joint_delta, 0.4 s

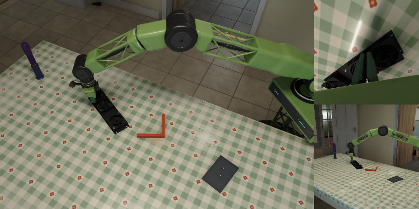R joints 18 66 54 0 59 168, 1079 -330 24, 0 0 -100, -10 -100 0, 5. Torso joints 605. Base. Camera 1029 597 1084, -19 -60 -78, -95 30 0

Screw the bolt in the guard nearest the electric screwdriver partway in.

R500500500500500500515
